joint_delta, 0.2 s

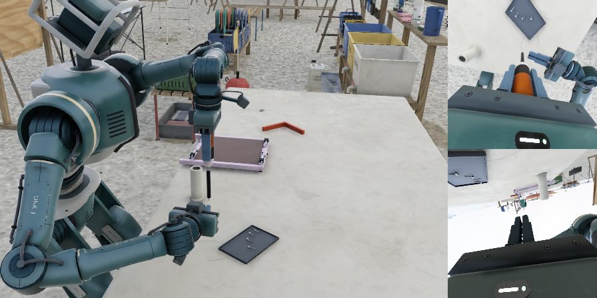R joints 6 52 -16 112 -58 61 -74, 383 -147 126, 9 97 -24, -100 9 0, 3. L joints 108 -5 -85 79 -73 97 85, 386 -112 272, 0 0 -100, -1 -100 0, 30. Torso joints 331. Base. Camera 579 -1116 738, -14 90 -41, 99 16 1

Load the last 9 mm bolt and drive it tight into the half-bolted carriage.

R516529523532521500546503 L501500500500500501500470
